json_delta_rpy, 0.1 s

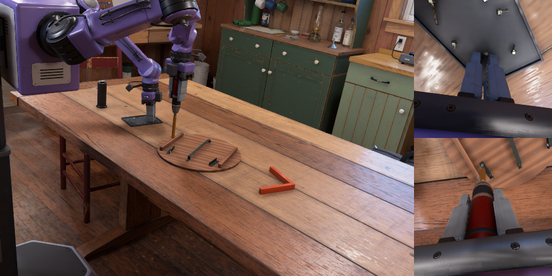R 464 -197 212, 0 0 -100, 15 -99 0, 31. L 554 82 16, 7 -8 -99, 77 64 0, 10. Base. Camera -372 -1288 639, 62 68 -38, 76 -63 12

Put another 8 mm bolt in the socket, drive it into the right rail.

{"right": {"grip": 0.00}}
